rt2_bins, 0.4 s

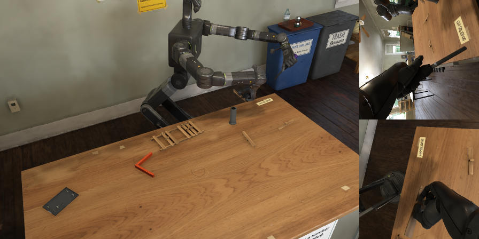R 429 -308 931, -81 3 -58, 53 45 -72, 0, tips 18 36 106, 19 55 107, 7 44 66, -10 42 59, -21 41 53. L 740 54 971, 68 -17 -71, 19 98 -6, 0, tips 64 -96 79, 21 -30 75, 5 -27 64, -11 -25 60, -29 -45 74. Base. Camera 598 -1995 2001, -26 76 -59, 96 29 -5

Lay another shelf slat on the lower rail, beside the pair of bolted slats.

0 89 99 133 167 119 164 255 128 128 128 128 128 128 128 128 128 128 128 128 128 128 128 128 128 128 128 128 128 255 128 128 128 128 128 128 128 128 128 128 128 128 128 128 128 128 128 128
